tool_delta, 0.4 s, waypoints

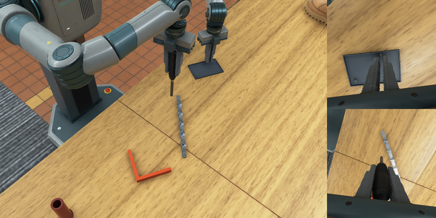R 37 753 757, -1 100 0, 90 1 -44, 28. L 223 986 1066, 0 100 0, 93 0 37, 8. Base. Camera 1020, 0 79 61, 100 0 0

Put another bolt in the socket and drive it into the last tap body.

R500500499500500500491 L501501505500500501501 B500500500
